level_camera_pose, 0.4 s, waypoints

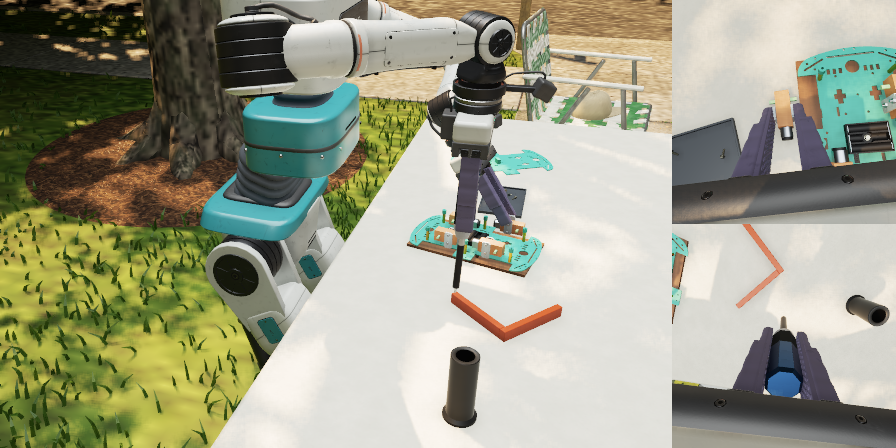R 185 436 835, -1 100 0, -28 0 -96, 28. L 349 622 1197, 50 82 -27, -47 0 -88, 24. Base. Camera 658, -1 47 88, 100 1 0
R546609459499600500472500404028 L587656549550582473453500412024 B500500500

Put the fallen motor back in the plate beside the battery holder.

R546609459499600500472500404018 L587648551546583469459489409000
